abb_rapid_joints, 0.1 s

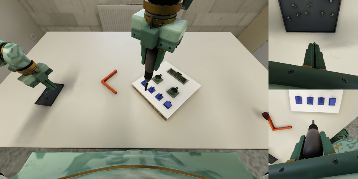R joints 121 23 -85 111 -107 116 -94, 402 -51 299, -1 0 -100, -57 -82 0, 34. L joints 99 74 -104 96 -112 90 62, 460 438 73, -5 -10 -99, 93 -37 -1, 2. Torso joints 251. Base. Head 0 58. Camera 172 0 511, 53 0 -85, 0 -100 0
T_ROB_R: MoveAbsJ [121.3,23.1,-85.4,110.8,-106.8,116.1,-94.3], vmax, fine, tool0;
T_ROB_R: g_MoveTo 34.0;
T_ROB_L: MoveAbsJ [99.4,74.3,-103.6,95.7,-111.9,89.9,61.8], vmax, fine, tool0;
T_ROB_L: g_MoveTo 1.7;
Set_torso [251.3];
Set_base [0.0,0.0,0.0];
Set_head [0.0,58.0];

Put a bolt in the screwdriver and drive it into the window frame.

T_ROB_R: MoveAbsJ [121.4,23.1,-85.3,110.7,-106.8,116.2,-94.3], vmax, fine, tool0;
T_ROB_R: g_MoveTo 0.0;
T_ROB_L: MoveAbsJ [102.3,73.0,-102.1,96.2,-106.2,96.8,40.9], vmax, fine, tool0;
T_ROB_L: g_MoveTo 0.0;
Set_base [0.1,0.1,0.0];
